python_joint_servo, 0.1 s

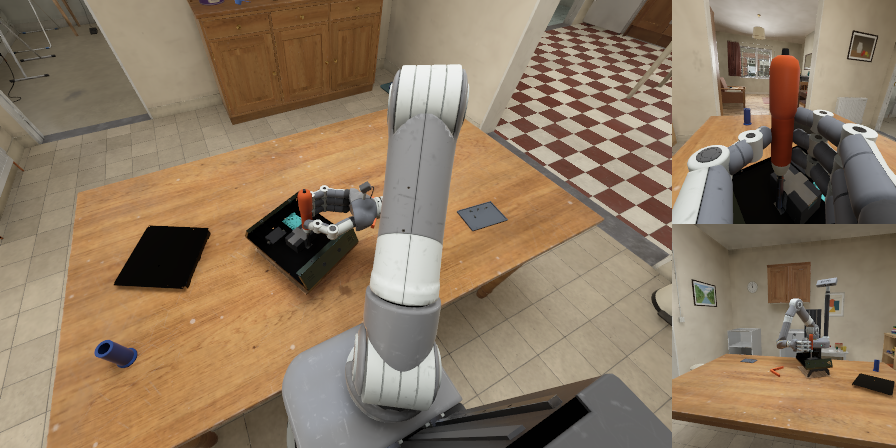R joints 32 41 -10 122 20 132 -126, 460 -14 212, 25 97 3, 97 -25 1, 23, tips 0 -26 175, 30 20 177, 0 20 178, -30 20 178. Torso joints 673. Base. Camera 8 125 775, 56 -26 -79, -42 -91 0
arm.servo_j([0.550, 0.718, -0.172, 2.134, 0.350, 2.303, -2.195])
arm.gripper.move(0.023)
arm.move_thumb(0.000, -0.026, 0.175)
arm.move_index(0.030, 0.020, 0.177)
arm.move_middle(0.000, 0.020, 0.178)
arm.move_ring(-0.030, 0.020, 0.178)
torso.move(0.673)
base.move(0.000, 0.000, 0.000)

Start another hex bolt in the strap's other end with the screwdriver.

arm.servo_j([0.550, 0.720, -0.172, 2.133, 0.350, 2.301, -2.197])
arm.gripper.move(0.008)
arm.move_thumb(0.000, -0.004, 0.167)
arm.move_index(0.030, 0.009, 0.174)
arm.move_middle(0.000, 0.007, 0.173)
arm.move_ring(-0.030, 0.008, 0.173)
